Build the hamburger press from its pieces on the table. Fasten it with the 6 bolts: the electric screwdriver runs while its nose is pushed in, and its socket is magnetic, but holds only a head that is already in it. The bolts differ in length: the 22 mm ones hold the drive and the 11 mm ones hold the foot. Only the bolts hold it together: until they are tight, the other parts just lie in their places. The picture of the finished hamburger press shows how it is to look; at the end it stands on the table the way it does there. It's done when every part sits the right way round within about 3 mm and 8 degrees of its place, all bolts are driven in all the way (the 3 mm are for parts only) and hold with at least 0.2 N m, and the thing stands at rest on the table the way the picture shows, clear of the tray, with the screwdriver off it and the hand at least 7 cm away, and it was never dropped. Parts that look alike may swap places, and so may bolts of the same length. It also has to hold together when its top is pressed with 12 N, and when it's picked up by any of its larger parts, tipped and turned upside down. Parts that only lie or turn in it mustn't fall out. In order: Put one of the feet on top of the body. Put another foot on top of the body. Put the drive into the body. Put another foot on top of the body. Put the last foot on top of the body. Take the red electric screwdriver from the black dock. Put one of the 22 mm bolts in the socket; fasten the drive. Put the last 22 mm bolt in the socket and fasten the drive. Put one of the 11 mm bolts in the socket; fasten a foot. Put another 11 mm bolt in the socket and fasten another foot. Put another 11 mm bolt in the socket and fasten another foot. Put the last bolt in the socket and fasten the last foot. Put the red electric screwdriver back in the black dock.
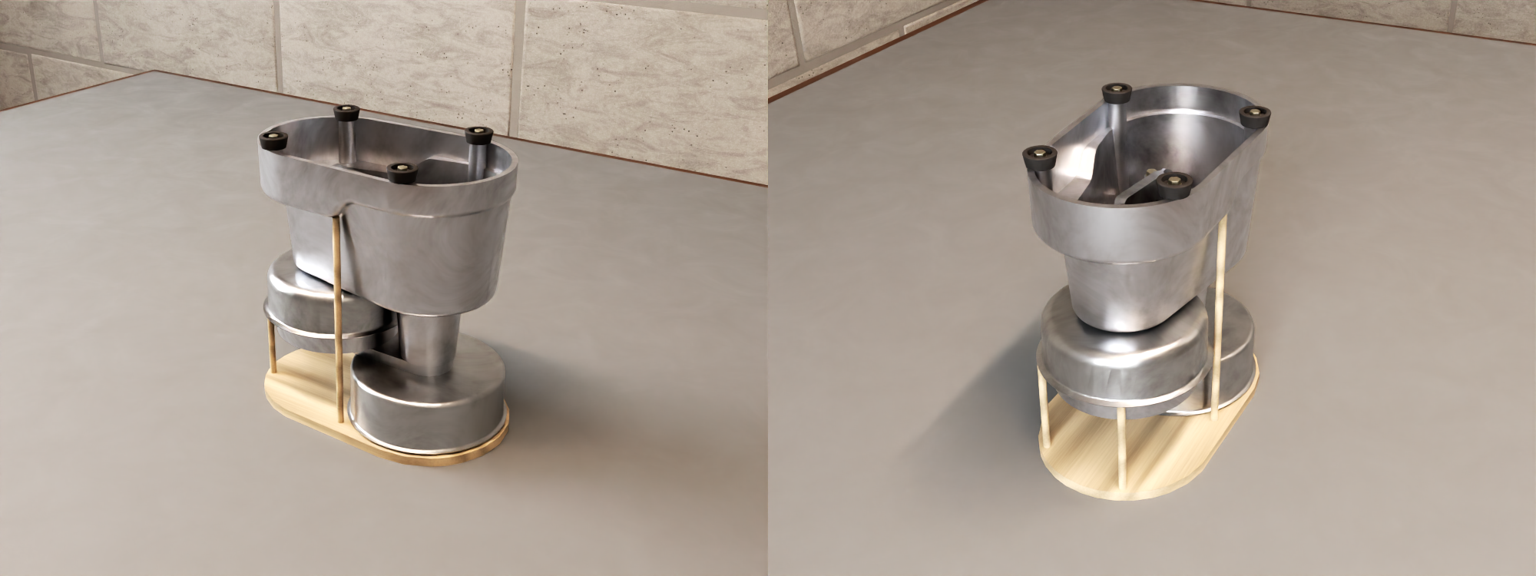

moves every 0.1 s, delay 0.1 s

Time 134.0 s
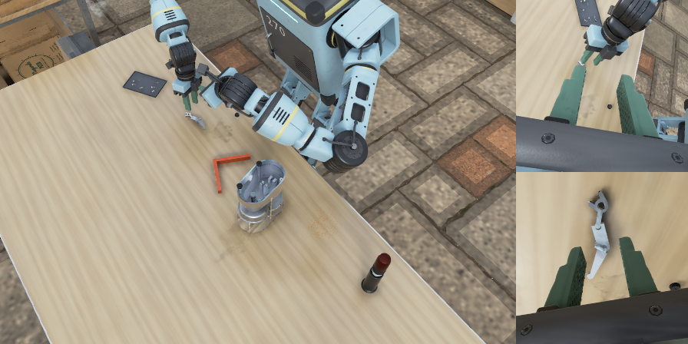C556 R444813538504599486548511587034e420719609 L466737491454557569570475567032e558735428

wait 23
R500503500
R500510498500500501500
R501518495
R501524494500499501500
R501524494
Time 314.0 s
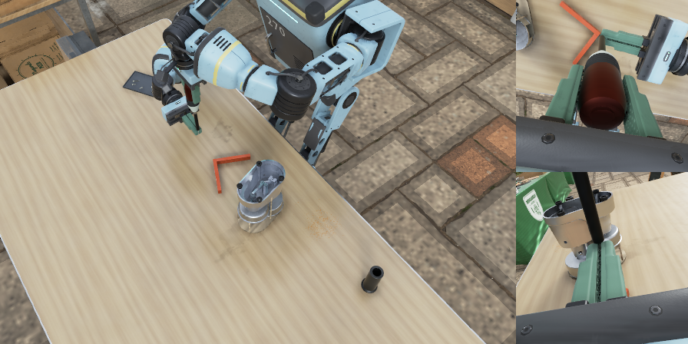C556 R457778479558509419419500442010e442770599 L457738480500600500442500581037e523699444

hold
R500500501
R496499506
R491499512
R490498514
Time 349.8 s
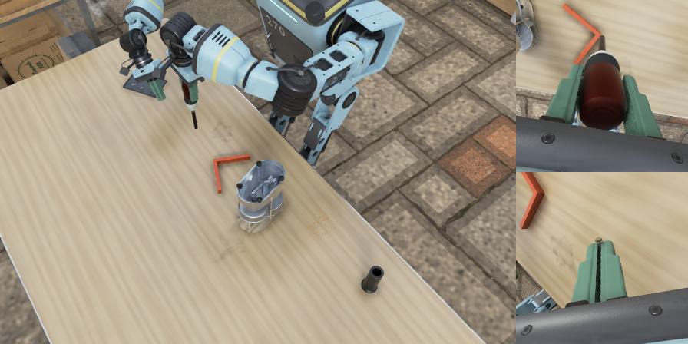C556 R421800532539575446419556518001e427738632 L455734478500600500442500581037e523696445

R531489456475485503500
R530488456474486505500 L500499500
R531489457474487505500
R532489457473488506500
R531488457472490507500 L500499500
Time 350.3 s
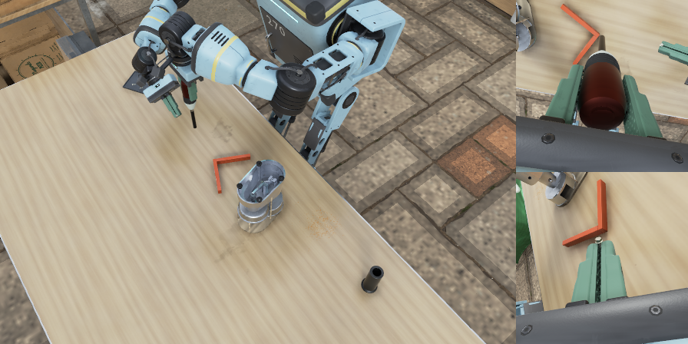C556 R438793507552548429416545469001e429751621 L455734478500600500442500581037e523696445

R531488457473492507500
R530488457473493507500e519530469
R528487460474495507500 Le501497500
R525486466477497507500
R518482477483498505500
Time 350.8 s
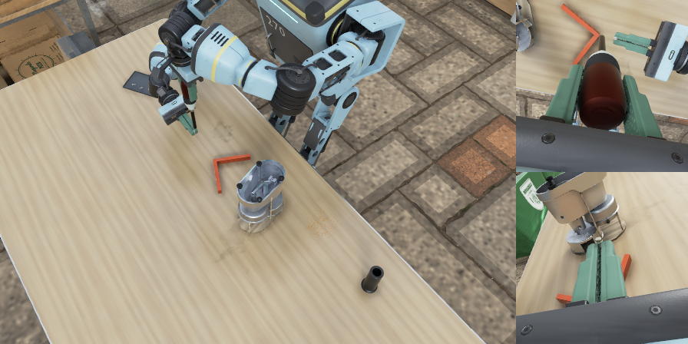C556 R454786484558517420418510443001e439767604 L455734478500600500442500581037e523696445

R509481489491499502500
R502482497
R500489500
R500496501
hold
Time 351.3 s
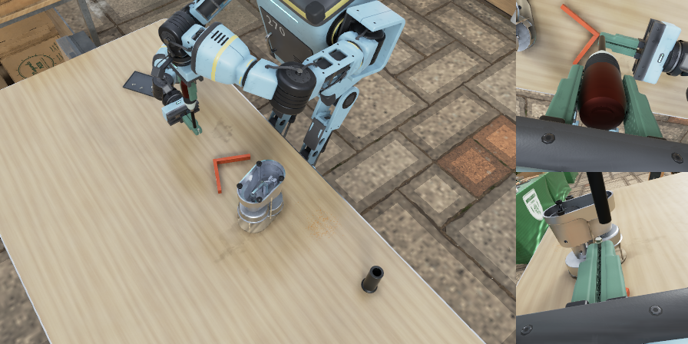C556 R457778479558509419419500442001e442770599 L455734478500600500442500581037e523695445

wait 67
L501500501
L504503502
L505506503
L505507503
L503506503
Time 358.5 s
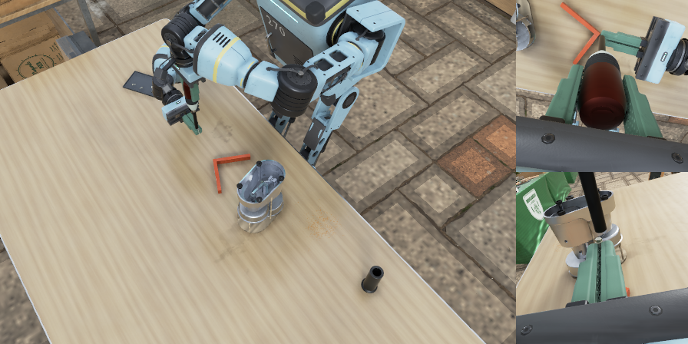C556 R457778479558509419419500441001e442770599 L456736479500600500442500581037e524696445

L501504502
L500502501500503500500
L500501501500511500500
L500500500500520500500
L500500500500527500500
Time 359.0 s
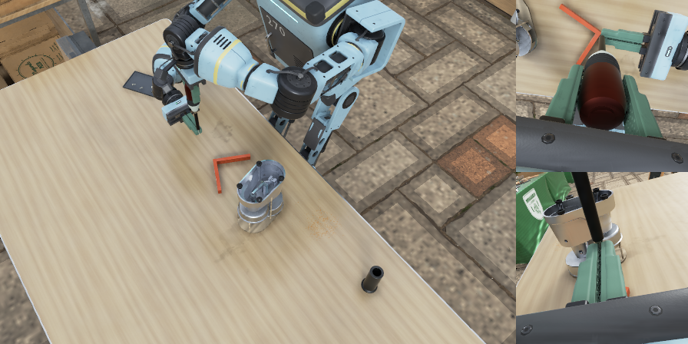C556 R457779480558510419419500441001e442770599 L457738480500600500456500590037e524698444

L500500500500531500500
L500500500500533500500e500501500
L500500500500534500500
L500500500500534500500
L500500500500533500500
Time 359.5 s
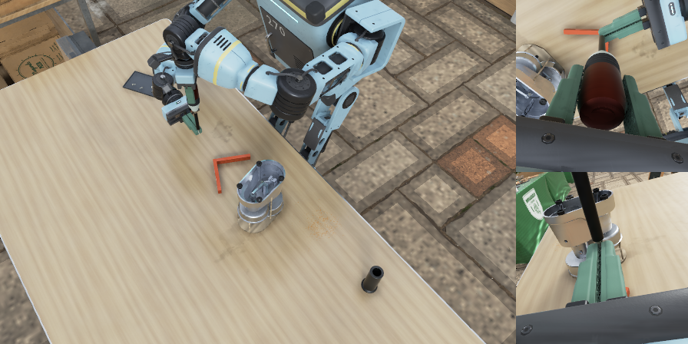C556 R457779480558509419419501442001e442770599 L457738480500600500517500599037e523700444

L500500500500533500500e500501500
L500500501500530500500
L501499501500524500500
L501499500500516500500
L500499500501508500500
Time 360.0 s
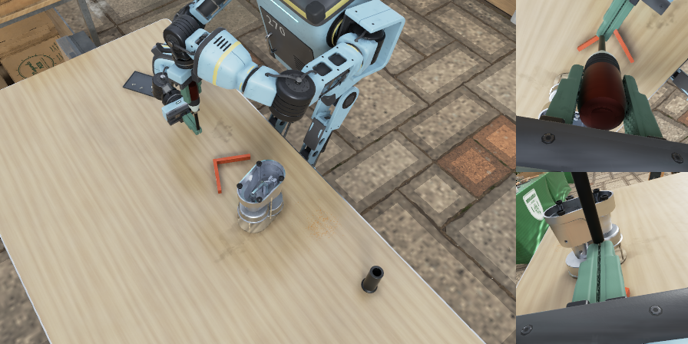C556 R457778480558509419419500441001e442770599 L457738480500600500562500579037e523701444

hold
L500499501500501500500
hold
hold
hold
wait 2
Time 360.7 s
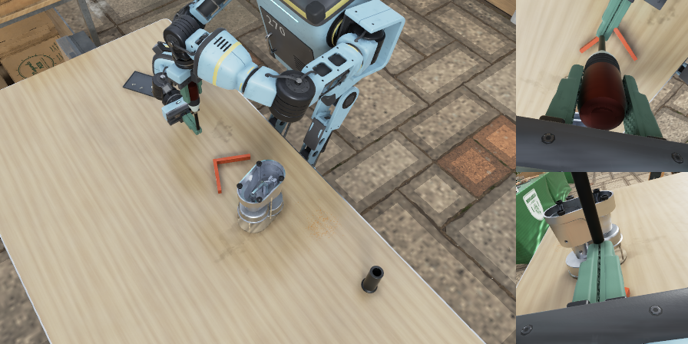C556 R457778480558509419419500441000e442770599 L457739480500600500564500577037e523701444

hold
hold
hold
hold
hold
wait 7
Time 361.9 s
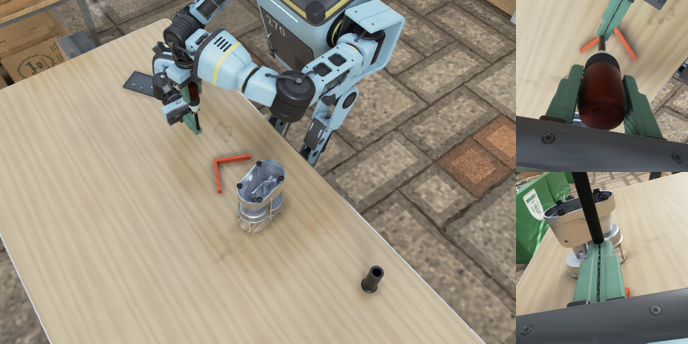C556 R457778480558509419419500441000e442770599 L457739480500600500564500577037e523701444

hold
hold
hold
hold
hold
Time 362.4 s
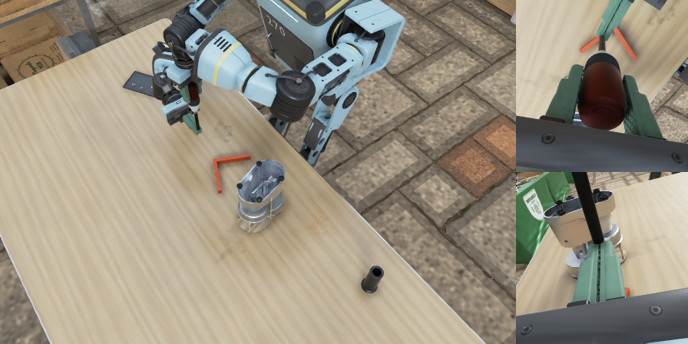C556 R457778480558509419419500441000e442770599 L457739480500600500564500577037e523701444

hold
hold
hold
hold
hold
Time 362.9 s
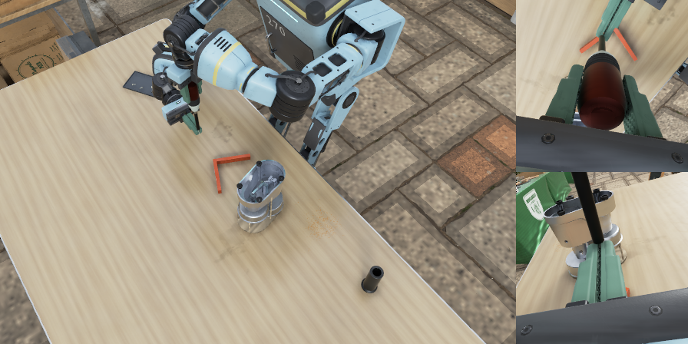C556 R457778480558509419419500441001e442770599 L457739480500600500564500577037e523701444

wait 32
R500500500500500500515
R500500500500500500510
hold
hold
R498500502
R494499509
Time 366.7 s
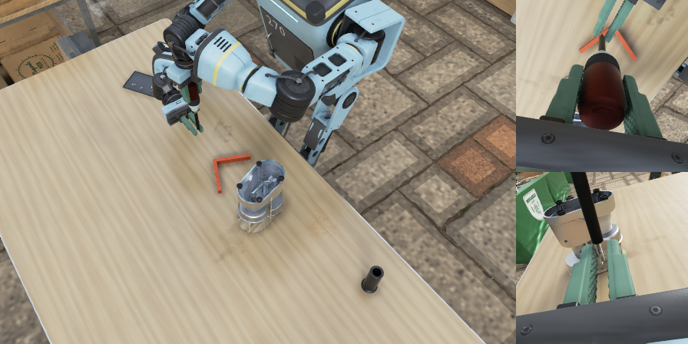C556 R457778480558509419419500441011e442770599 L457738480500600500564500577037e523701444

R490498514
R489497514
R492498511
R496499506
hold
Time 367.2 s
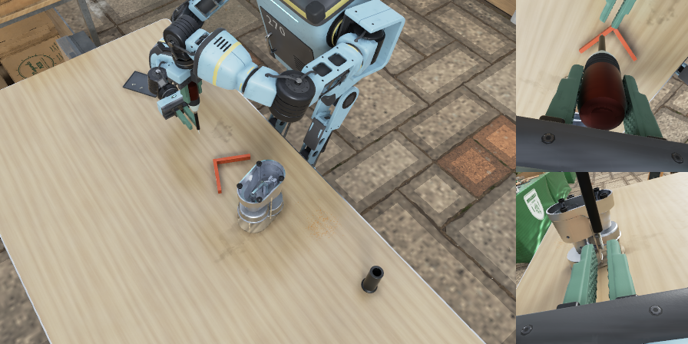C556 R453778486558509419419500441011e440769605 L457739480500600500564500577037e523701444

hold
hold
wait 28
L502493499
L505486496e506486498
L517487487e520482488
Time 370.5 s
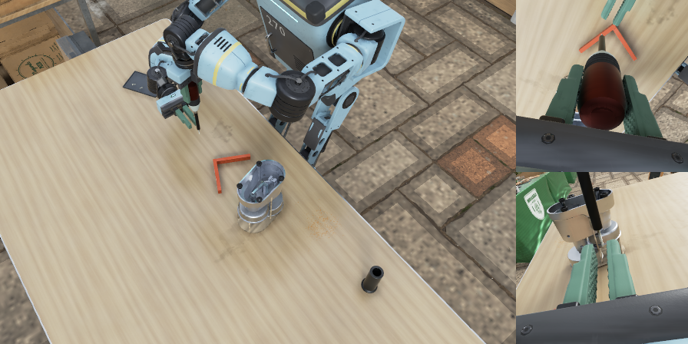C556 R453777486558509419419500441011e440769605 L458737480500600500564499577037e524698444

R500500500500500501503 L532494476
R497503504504500500500 L541499469e542501473
R492505510508501498495 L542498468
R484512522515502496500 L541499468
R477519533522503494500 L541501469
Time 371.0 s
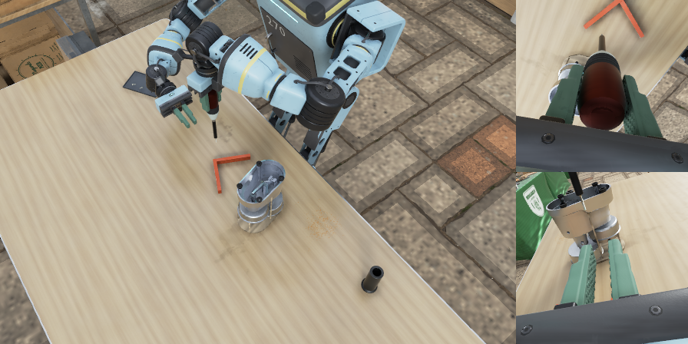C556 R450779489558515420418507443009e437765609 L476734465500600500564500577037e545698431

R471519538526505494500 L541499469e547504484
R470521540528507494500 L541499469
R471521541528509494500 L541499469
R469520541528511495500e488469522 L541499469
R469520541527512496500 L537504473
